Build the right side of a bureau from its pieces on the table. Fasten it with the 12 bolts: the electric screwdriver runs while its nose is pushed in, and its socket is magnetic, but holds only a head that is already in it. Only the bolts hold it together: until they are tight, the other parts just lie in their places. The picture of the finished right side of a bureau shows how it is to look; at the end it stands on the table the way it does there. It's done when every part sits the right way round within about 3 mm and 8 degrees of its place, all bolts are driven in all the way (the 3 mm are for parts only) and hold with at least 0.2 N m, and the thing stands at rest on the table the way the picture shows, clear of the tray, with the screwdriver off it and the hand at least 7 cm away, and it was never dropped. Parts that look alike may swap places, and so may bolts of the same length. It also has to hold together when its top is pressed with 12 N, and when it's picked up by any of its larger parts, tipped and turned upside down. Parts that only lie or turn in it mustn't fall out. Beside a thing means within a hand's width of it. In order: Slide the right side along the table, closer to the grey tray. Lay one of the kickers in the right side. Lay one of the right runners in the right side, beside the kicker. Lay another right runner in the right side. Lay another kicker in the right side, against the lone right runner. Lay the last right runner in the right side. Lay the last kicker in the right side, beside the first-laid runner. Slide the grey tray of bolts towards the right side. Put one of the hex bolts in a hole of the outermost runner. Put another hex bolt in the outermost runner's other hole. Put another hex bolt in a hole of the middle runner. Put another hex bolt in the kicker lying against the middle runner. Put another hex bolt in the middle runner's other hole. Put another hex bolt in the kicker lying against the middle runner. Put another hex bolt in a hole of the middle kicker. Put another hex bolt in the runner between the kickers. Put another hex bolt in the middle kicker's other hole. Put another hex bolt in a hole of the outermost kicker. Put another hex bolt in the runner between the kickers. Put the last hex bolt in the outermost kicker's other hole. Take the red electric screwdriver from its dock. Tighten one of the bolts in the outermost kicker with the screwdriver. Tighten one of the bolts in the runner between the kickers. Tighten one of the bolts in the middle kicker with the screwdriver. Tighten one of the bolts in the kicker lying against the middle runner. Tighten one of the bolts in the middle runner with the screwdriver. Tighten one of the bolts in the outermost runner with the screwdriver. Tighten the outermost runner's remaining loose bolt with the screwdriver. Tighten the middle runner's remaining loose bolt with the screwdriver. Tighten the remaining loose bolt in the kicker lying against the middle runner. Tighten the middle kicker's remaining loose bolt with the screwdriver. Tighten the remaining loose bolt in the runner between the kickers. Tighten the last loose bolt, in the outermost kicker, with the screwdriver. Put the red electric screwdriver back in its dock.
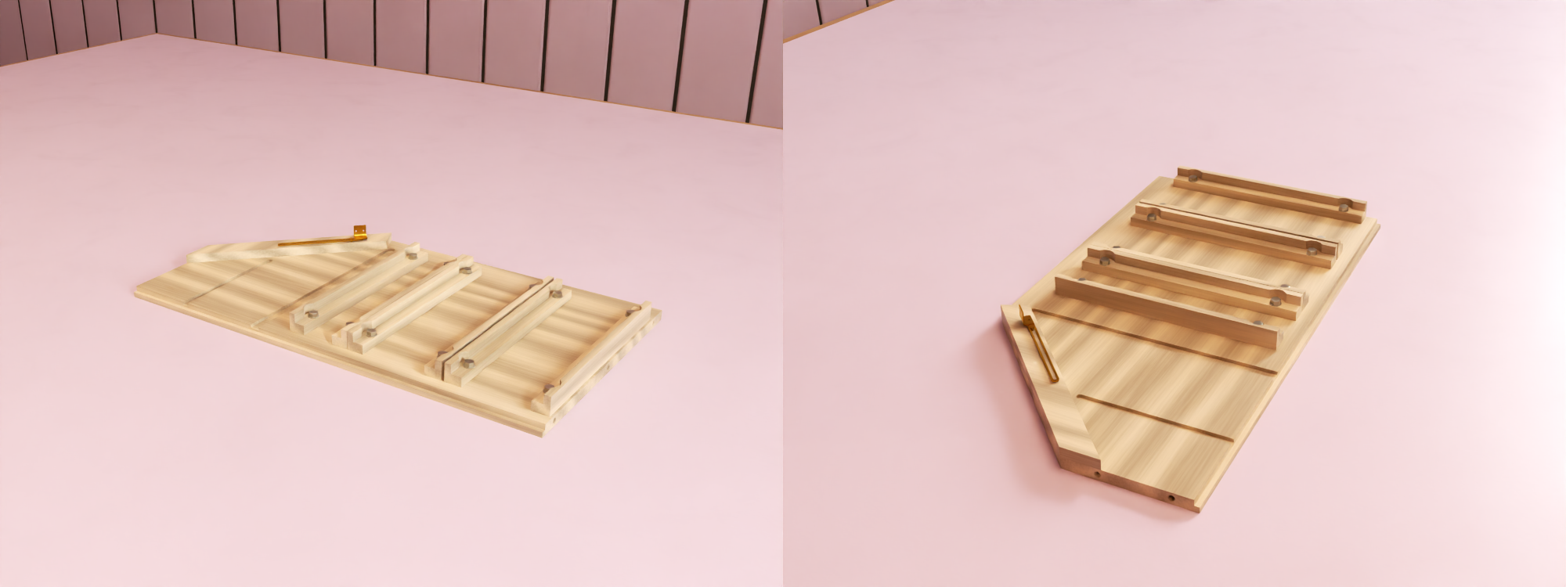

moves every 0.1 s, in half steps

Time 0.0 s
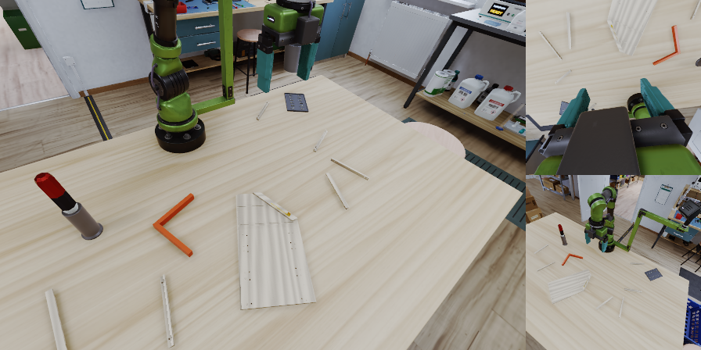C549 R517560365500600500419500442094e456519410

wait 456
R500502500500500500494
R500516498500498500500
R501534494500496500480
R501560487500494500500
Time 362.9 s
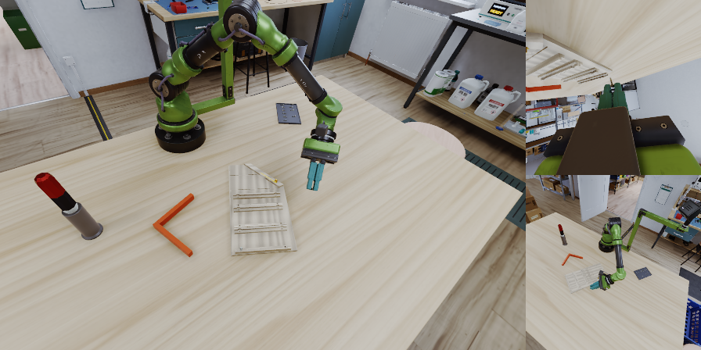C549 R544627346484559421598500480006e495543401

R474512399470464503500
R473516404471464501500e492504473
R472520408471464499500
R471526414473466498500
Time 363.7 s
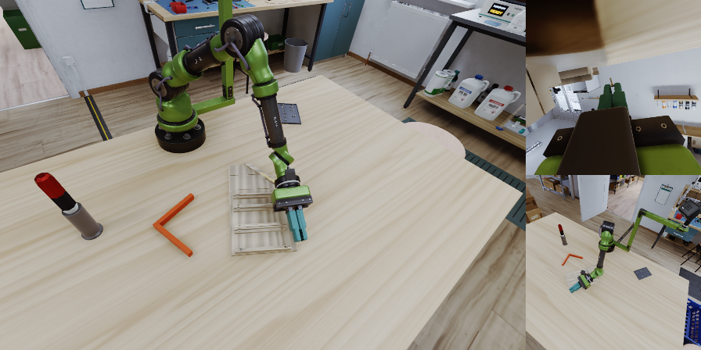C549 R535635316519531407598500520006e495549391

hold
hold
hold
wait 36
R498502499
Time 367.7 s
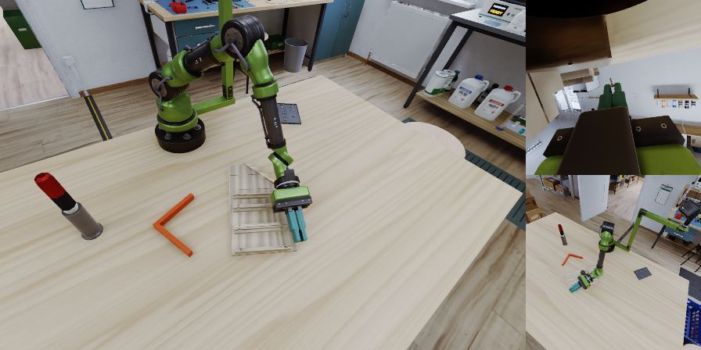C549 R535635316520530407598500520006e495549391

R485502497
R472502496
R468500493
R470504493
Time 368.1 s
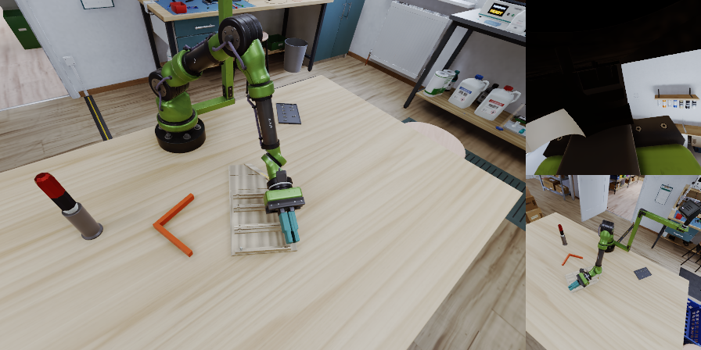C549 R530636315520530407598500521006e494548390

R481510496
R491512498
R498510499
R500508500
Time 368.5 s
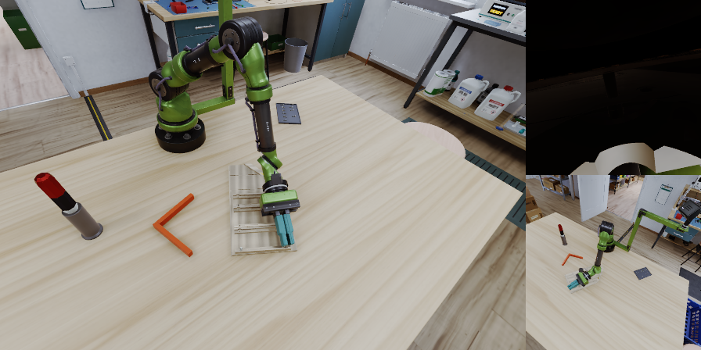C549 R527638314520530407598500520006e495549389

R500506502
R500506502
R500506500
R500504500
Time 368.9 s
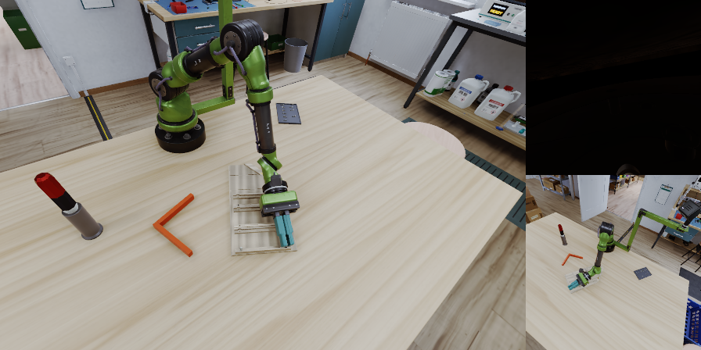C549 R527639314520530407598500520006e495550389

hold
hold
hold
hold
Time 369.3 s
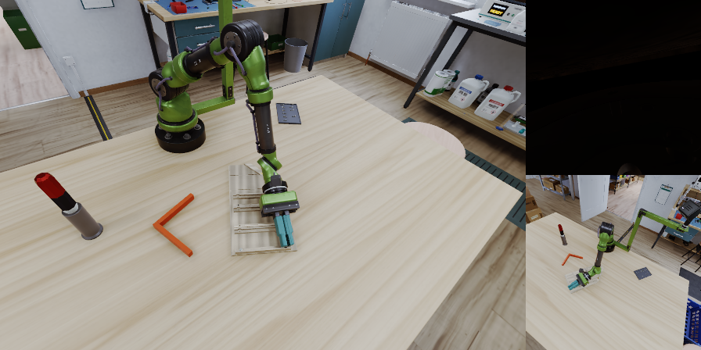C549 R527639314520530407598500520006e495550389

hold
hold
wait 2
R500502500
hold
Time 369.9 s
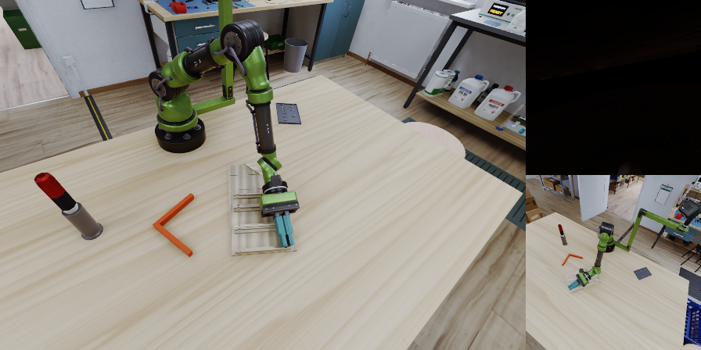C549 R527640314520530407598500520006e495550389

hold
hold
hold
hold
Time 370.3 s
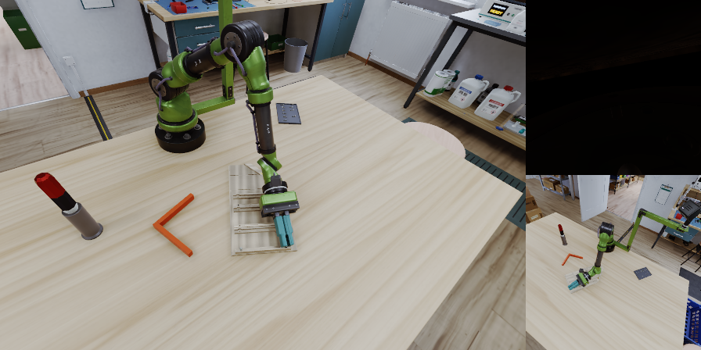C549 R527640314520530407598500520006e495550389

hold
hold
R500500500500500500514
R500500500500500500505
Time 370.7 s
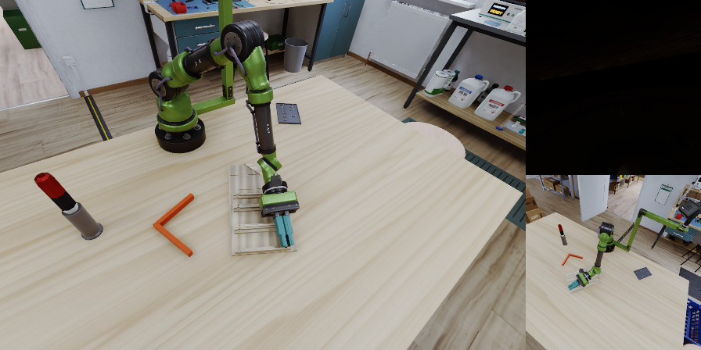C549 R527640314520530407598500520007e495550389

hold
hold
hold
hold
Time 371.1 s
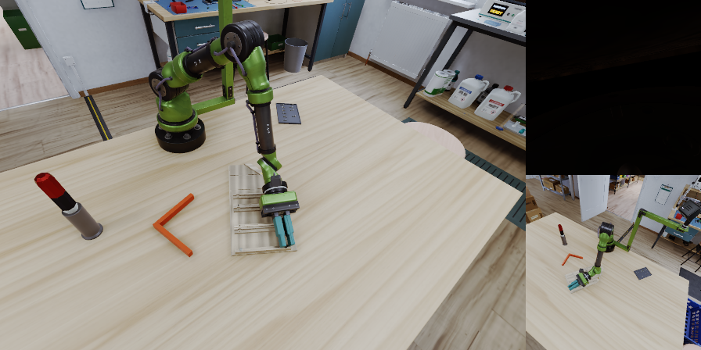C549 R527640314520530407598500520011e495550389

R500500500500500500506
R500496498
R498488499500500500511
R496484499
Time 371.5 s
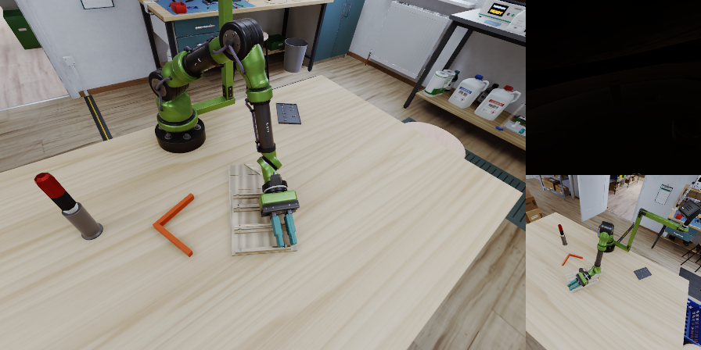C549 R527638314520530407598500520022e495550389

R496484499
R498490499
hold
hold
